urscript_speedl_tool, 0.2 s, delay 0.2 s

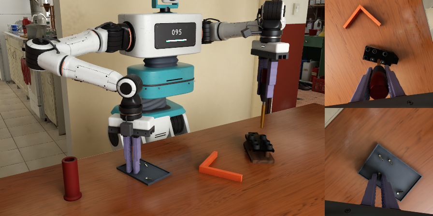R -91 464 906, 1 100 0, 95 -1 -31, 12. L 338 261 1047, 0 100 0, -34 0 94, 32. Base. Camera 480, 0 29 96, 100 0 0

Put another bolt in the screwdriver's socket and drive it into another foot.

speedl(in_tool([0.000, 0.000, 0.000, 0.00, 0.00, 0.00]), a=5) # right
rq_move(255) # right
speedl(in_tool([0.000, 0.000, 0.000, 0.00, 0.00, 0.00]), a=5) # left
rq_move(211) # left
set_base([0.000, 0.000, 0.00])
